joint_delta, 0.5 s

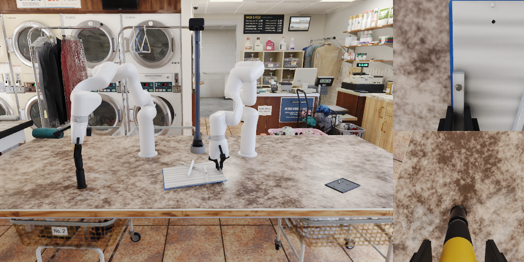R joints 84 -19 -106 117 -31 54 63, 510 -579 189, 6 -14 -99, -93 -36 -1, 60. L joints 57 3 -21 145 -3 35 47, 375 116 58, 0 7 -100, 15 -99 -7, 10. Camera 1715 -6 627, -96 0 -27, 0 100 0

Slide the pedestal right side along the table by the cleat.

L513538522449523516517490
